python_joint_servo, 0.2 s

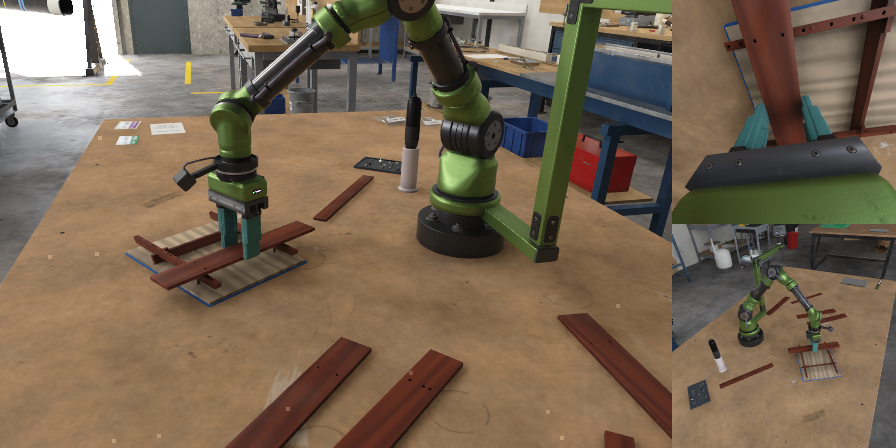R joints -31 36 -32 102 9 57 118, 427 52 51, 0 1 -100, 57 -82 0, 47. Camera 472 911 459, -22 -89 -40, -97 23 2
arm.servo_j([-0.546, 0.627, -0.558, 1.783, 0.165, 0.995, 2.057])
arm.gripper.move(0.047)

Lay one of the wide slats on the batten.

arm.servo_j([-0.545, 0.636, -0.555, 1.779, 0.173, 0.989, 2.062])
arm.gripper.move(0.039)
